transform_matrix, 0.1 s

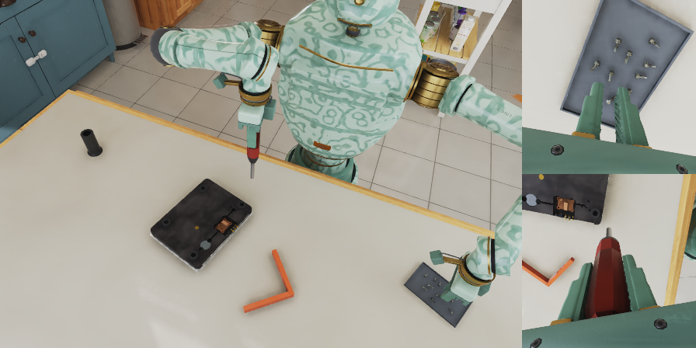R 451 -131 1057, 0 0 -100, -98 -18 0, 30. L 510 437 802, 0 0 -100, -98 22 0, 14. Base. Camera 1017 98 1671, -59 -21 -78, -39 92 4
right matrix: 0.175 -0.985 -0.003 0.451 -0.985 -0.175 0.002 -0.131 -0.003 0.003 -1.000 1.057; gripper: 0.030
left matrix: -0.215 -0.977 -0.002 0.510 -0.977 0.215 -0.004 0.437 0.004 0.001 -1.000 0.802; gripper: 0.014
base: 0.000 0.000 0.000

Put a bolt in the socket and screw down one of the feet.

right gripper: 0.020
left matrix: -0.215 -0.977 0.001 0.511 -0.977 0.215 -0.004 0.438 0.003 -0.002 -1.000 0.800; gripper: 0.010
